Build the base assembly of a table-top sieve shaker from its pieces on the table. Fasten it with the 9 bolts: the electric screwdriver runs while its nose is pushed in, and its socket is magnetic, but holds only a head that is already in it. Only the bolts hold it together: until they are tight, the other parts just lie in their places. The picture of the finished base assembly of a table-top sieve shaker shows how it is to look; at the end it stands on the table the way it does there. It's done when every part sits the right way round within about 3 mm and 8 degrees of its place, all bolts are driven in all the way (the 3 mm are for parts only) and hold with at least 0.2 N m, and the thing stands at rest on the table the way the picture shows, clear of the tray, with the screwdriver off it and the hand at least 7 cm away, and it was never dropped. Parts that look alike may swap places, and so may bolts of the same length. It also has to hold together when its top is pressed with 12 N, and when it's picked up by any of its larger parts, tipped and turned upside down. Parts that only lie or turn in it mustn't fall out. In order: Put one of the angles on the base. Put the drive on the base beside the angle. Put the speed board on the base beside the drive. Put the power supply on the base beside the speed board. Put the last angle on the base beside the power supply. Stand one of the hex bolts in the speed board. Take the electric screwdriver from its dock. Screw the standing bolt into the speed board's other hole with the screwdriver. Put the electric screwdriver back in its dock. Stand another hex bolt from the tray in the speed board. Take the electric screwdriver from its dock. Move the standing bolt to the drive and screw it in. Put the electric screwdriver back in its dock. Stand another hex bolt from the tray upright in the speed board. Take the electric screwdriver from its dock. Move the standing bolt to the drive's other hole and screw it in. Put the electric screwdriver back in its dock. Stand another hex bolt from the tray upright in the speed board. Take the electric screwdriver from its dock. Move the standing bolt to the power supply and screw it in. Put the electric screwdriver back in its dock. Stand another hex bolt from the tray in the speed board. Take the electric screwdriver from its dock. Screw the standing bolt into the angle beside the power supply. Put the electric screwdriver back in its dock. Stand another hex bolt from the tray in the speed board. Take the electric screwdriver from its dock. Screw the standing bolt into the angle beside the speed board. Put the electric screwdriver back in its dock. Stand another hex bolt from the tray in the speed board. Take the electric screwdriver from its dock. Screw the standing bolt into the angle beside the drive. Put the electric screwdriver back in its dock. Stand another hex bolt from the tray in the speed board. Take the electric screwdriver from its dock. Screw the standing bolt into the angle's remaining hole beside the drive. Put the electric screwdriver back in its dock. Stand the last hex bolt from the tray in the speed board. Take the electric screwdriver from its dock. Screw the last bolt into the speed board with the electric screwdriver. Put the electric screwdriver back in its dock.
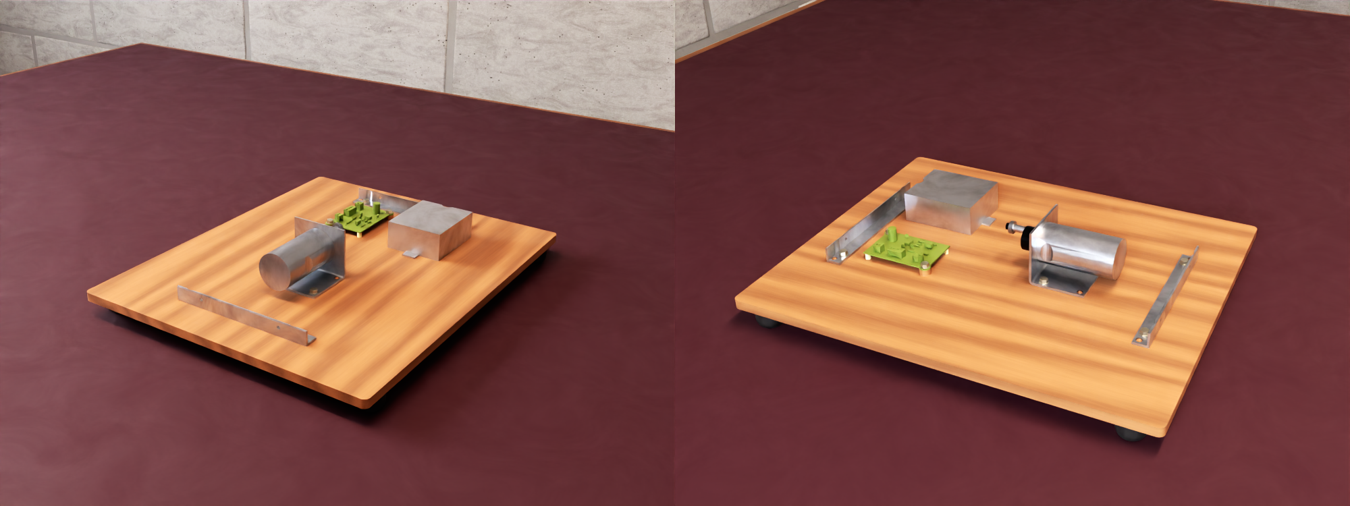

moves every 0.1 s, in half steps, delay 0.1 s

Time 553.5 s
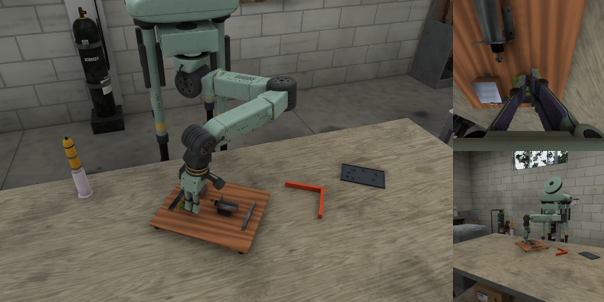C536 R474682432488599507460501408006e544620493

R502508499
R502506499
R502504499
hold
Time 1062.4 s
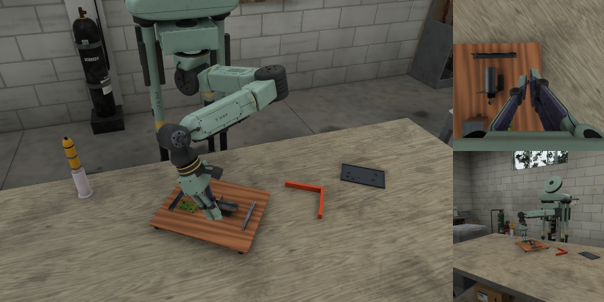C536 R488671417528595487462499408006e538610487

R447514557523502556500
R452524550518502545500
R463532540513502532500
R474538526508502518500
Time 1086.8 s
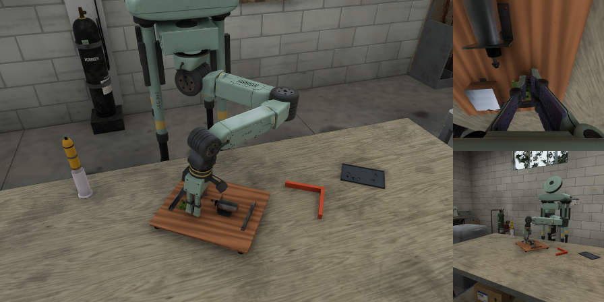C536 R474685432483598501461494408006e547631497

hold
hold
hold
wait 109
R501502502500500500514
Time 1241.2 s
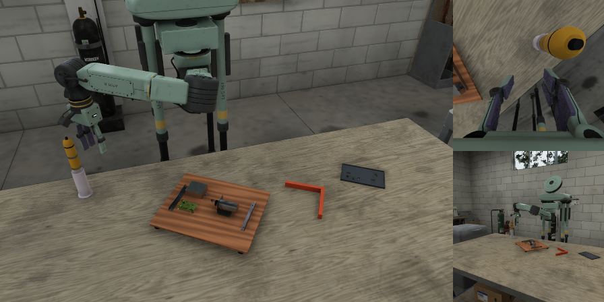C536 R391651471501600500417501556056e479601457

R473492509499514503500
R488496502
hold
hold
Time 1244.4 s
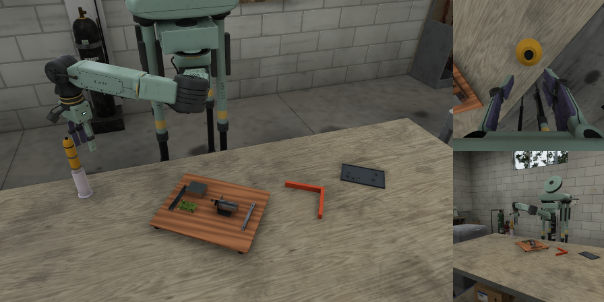C536 R386650470500600500421500561056e474602457

R476514465
R475512468
R478506473
R483502478
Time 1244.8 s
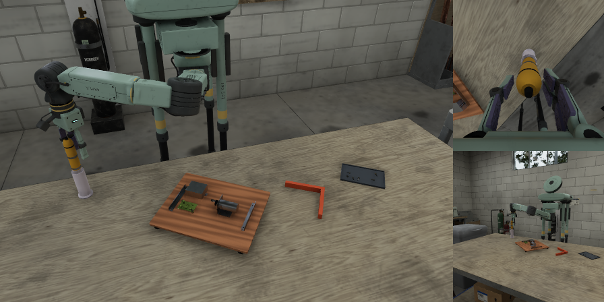C536 R380653463500600500421500561056e469603456

R489500485
R495500491
hold
hold
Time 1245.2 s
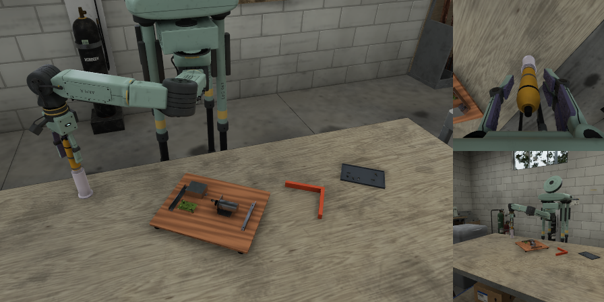C536 R378653460500600500421500561056e468604456

R500500500500500500460
R500500500500500500460
R500500500500500500460
R500500500500500500460
R500500500500500500461
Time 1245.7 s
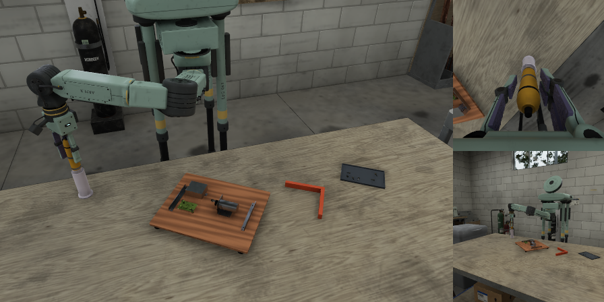C536 R378653460500600500421500561034e468604456

hold
hold
hold
hold
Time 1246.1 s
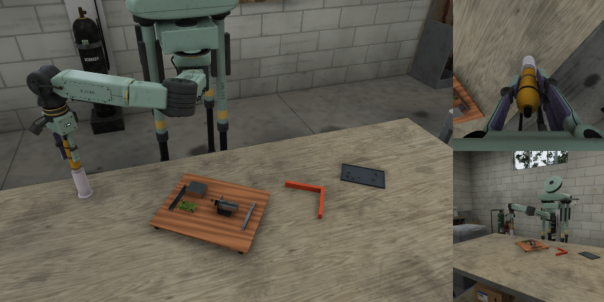C536 R378653460500600500421500561029e468604456

hold
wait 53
R500496500
R500486500
R498470501e497492502
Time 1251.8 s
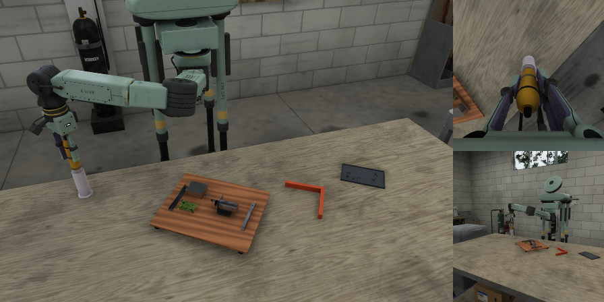C536 R378652460500600500421500561029e468603457

R497450502
R498438501
R498430501
R500426500
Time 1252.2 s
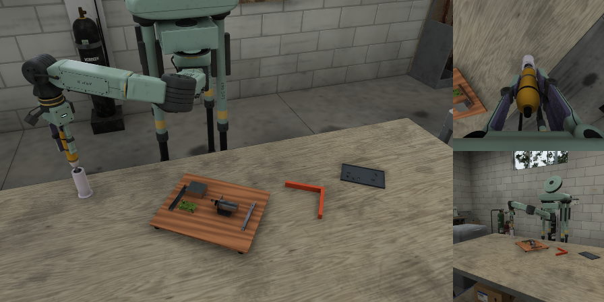C536 R378642461500600500421500561029e466598458

R507424501
R517436497500502500500
R532450491500504500500
R554470486500508500500
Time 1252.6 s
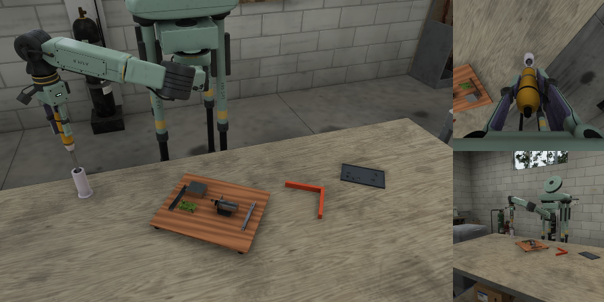C536 R382626460500600500422500562029e468591461

R578488479500510500500e569512500
R594500475500512500500
R602506472500514500500e596510512
R604510473502514499500e601496523
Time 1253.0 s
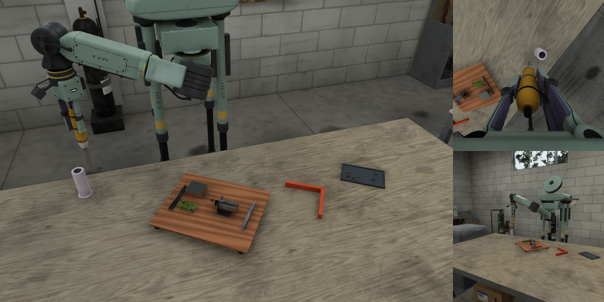C536 R398625455499600499427500568029e486594461

R602510472501514497500
R602512470499514498500e588506530
R602512470500514500500e587500540
R598510474502514499500
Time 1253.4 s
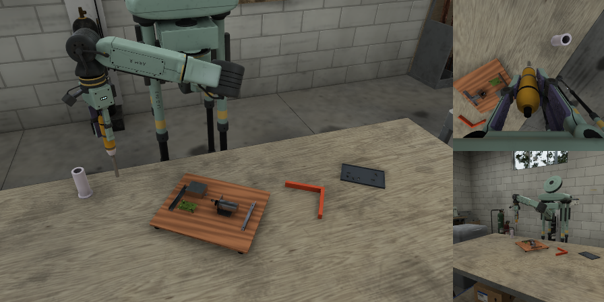C536 R423628447499600500435500576029e507595468

R595510476501514497500e572506542
R598512474499514498500e573496551
R600510478500514500500
R605510478500514500500e568496558
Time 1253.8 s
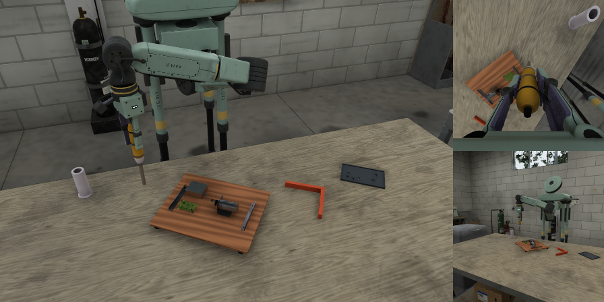C536 R441630442499600500443500582029e523597478

R605512475500514500500
R603512474501512497500e552510551
R593522477502512499500e543498551
R579530481499510498500
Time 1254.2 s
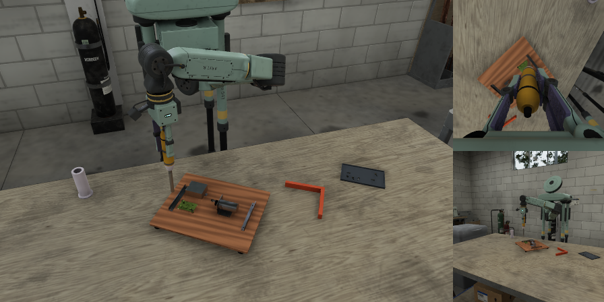C536 R464634437499600500451499587029e535597490

R557534486497506499500
R537536493
R519530496
R504516500
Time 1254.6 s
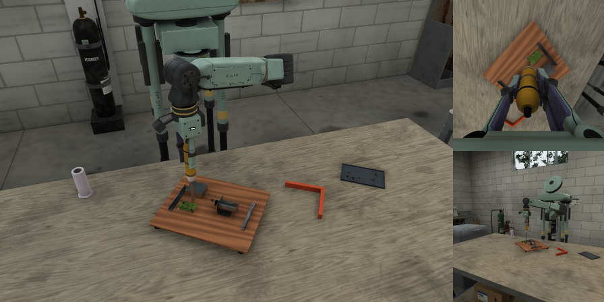C536 R475642434499600500455500589029e540601494

R500506500
hold
hold
hold
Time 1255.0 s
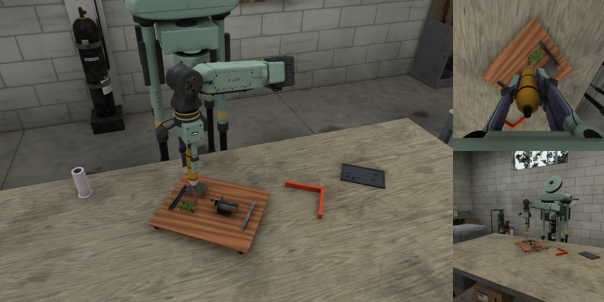C536 R475643434500600499455500589029e540602494

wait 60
R500498500500502500500
R500498500500512500500
R499498498500522500500
R500498496499528498500
R500498496499528498500
